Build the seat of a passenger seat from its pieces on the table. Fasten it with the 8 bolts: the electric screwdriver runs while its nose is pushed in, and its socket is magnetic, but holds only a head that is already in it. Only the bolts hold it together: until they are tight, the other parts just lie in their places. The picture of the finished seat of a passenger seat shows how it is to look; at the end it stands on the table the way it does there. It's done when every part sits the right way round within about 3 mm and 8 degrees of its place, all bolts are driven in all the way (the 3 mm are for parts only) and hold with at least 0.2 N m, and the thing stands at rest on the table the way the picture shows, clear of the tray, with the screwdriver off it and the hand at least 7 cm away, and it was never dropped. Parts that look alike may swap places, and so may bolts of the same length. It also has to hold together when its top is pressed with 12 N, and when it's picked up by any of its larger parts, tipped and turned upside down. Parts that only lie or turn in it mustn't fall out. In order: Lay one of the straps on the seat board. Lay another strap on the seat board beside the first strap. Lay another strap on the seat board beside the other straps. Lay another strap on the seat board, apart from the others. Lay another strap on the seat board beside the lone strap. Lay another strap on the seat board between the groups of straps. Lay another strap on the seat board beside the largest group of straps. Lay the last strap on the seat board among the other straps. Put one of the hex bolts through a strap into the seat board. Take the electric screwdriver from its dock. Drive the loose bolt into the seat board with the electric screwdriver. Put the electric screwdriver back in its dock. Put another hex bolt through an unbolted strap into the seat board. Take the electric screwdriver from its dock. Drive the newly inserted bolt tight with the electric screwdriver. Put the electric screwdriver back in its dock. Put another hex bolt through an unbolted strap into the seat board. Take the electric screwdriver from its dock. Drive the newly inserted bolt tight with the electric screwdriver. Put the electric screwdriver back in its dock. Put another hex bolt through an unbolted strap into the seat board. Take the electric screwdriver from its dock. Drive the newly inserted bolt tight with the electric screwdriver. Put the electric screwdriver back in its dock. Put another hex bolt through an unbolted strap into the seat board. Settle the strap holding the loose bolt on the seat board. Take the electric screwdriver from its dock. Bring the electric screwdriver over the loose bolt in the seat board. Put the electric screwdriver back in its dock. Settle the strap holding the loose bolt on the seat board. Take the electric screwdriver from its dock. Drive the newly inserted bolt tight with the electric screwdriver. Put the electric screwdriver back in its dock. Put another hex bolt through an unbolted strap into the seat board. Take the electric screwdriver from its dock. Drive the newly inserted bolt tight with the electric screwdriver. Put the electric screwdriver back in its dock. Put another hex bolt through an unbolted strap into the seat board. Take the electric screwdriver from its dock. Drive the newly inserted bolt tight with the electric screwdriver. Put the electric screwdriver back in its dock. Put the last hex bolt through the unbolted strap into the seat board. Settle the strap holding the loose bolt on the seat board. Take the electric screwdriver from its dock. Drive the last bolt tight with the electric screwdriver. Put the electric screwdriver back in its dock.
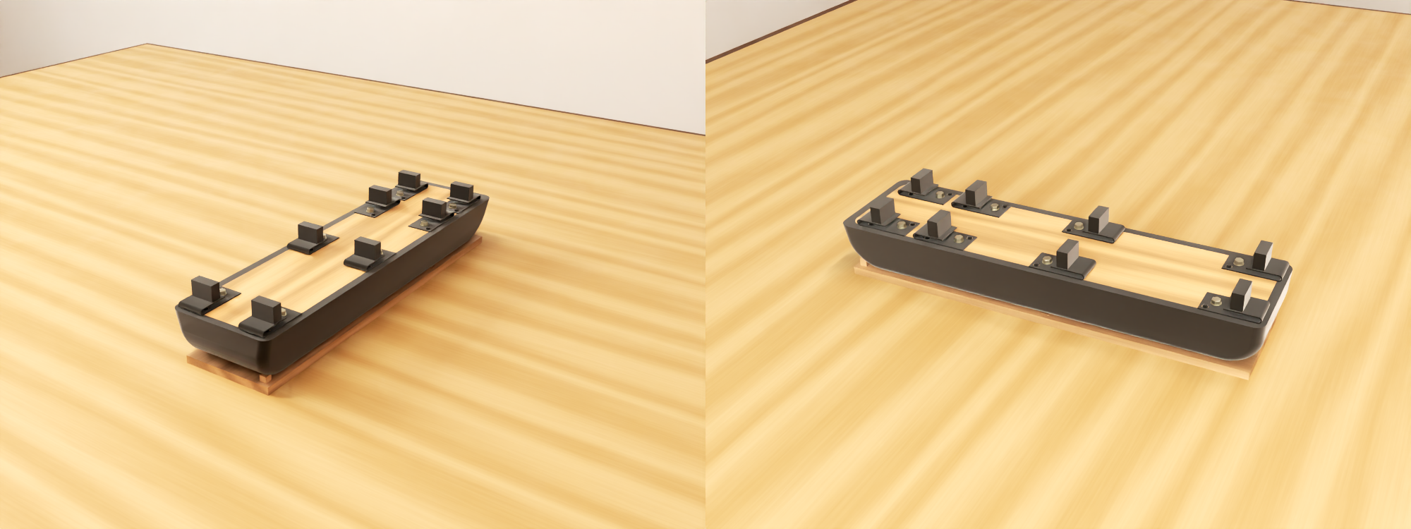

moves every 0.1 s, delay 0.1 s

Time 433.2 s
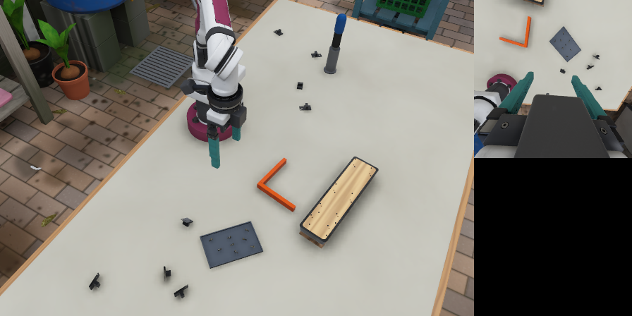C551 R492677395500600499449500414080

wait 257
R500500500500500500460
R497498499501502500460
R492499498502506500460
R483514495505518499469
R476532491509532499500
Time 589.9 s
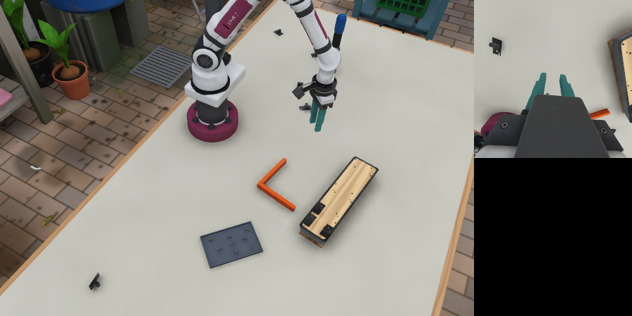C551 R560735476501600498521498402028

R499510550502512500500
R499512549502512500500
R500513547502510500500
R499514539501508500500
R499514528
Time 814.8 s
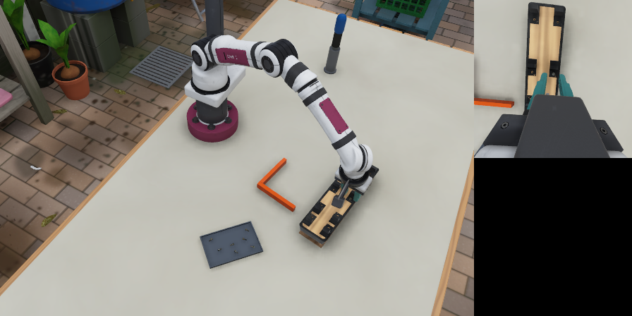C551 R576733404522594525576499435038

R499481535499500500500
R499481543499500499500
R498484546499500499500
R498487547499501499500
R498489549499501498500
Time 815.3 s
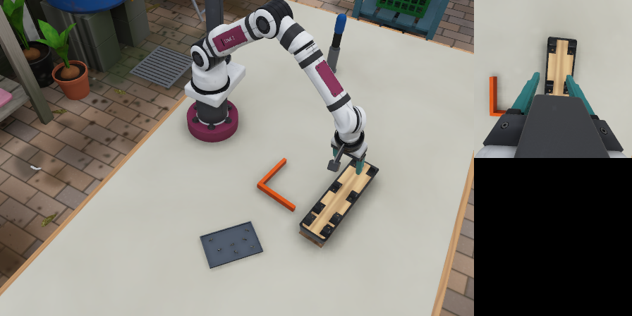C551 R576724426525595521575495434055

R498491550500500498500
R499493550501500498500
R501493550501501497500
R502493551502501496500
R501493553502500496500
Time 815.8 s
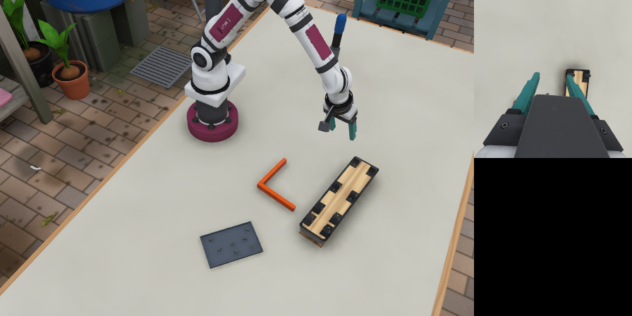C551 R576719456531593520573490433055

R499494554503500497500
R499495553504500496500
R500495553504500496500
R501495553505500496500
R501494553506499496500
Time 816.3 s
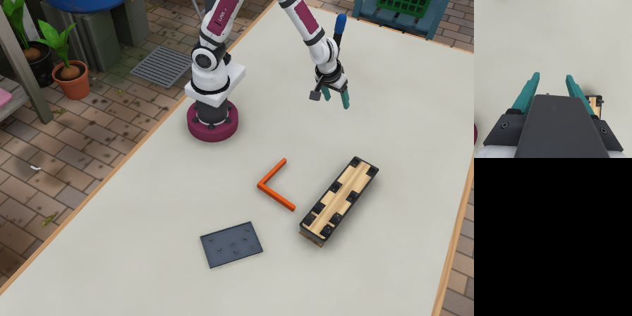C551 R577716482538590523572488432055

R500495551507499496500
R500496551507499497500
R502496552507499497500
R504496553508499497500
R504495553508499498500
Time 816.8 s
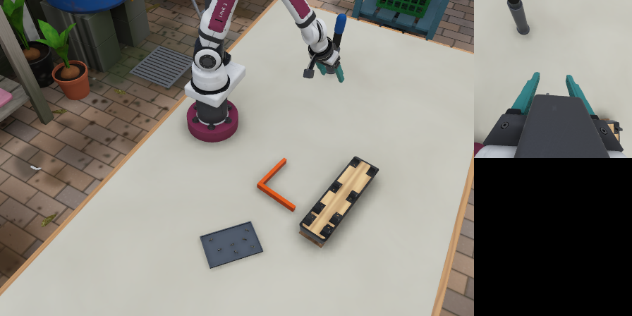C551 R578714510543584533572490431055

R503494553508499498500
R502494552509499498500
R502495551509498498500
R504497549507498499500
R507500546506498500500
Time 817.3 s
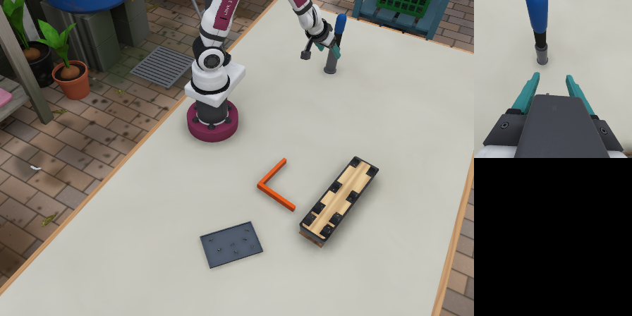C551 R580713538545578543572497431055

R508502538505499500500
R508502529
R507502518
R505502510
R503501504
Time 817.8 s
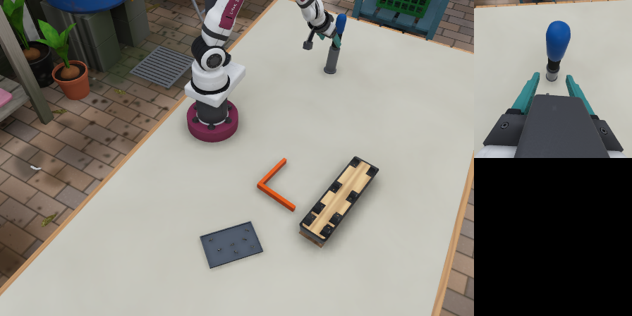C551 R584714551544577547573500432055

hold
R501500501
hold
hold
hold
hold
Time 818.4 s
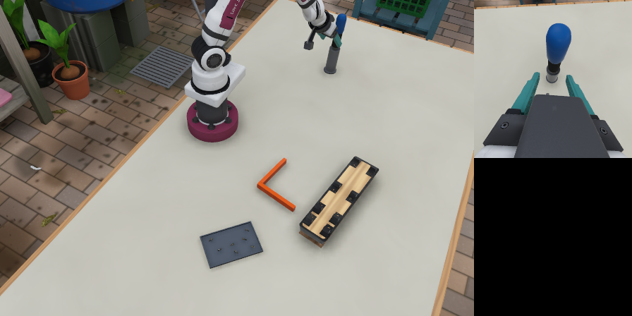C551 R584714552544576547573500432055

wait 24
R503502503
R508504507
R512507512
R515509516
R514508515
R510506512
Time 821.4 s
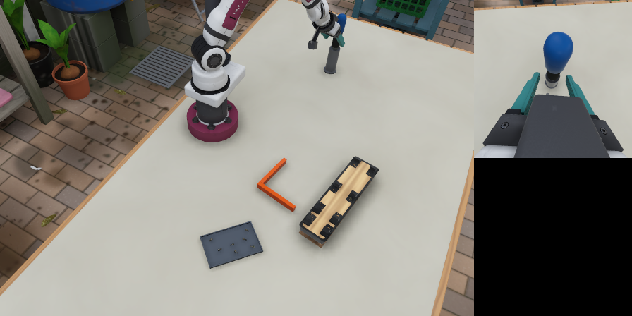C551 R590718558544577547573500432055

R507504508
R505502505
R502501502
R501500501
hold
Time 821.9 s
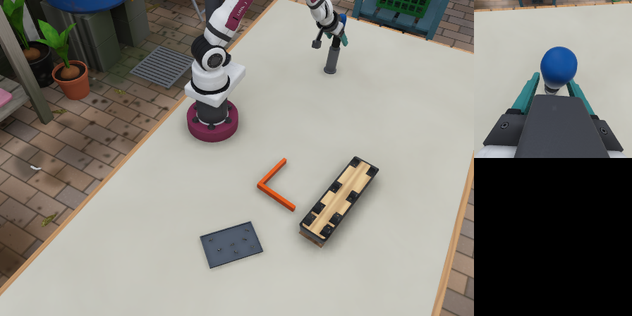C551 R592720561544576547573500432055

hold
R500500500500500500460
R500500500500500500460
R500500500500500500460
R500500500500500500460
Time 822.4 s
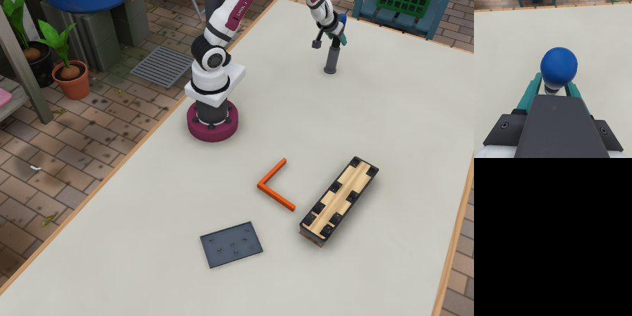C551 R592720561544576547573500432030

R500500500500500500469
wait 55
R499499500
R500492500
R500482499
R500474498
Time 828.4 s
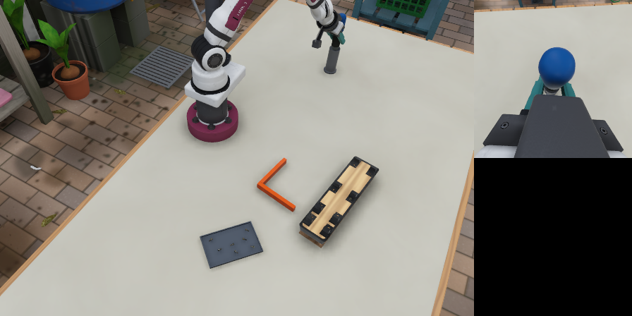C551 R592716561544576547573500432030

R500470499
R500466500
R501463499
R500463492
R499466482
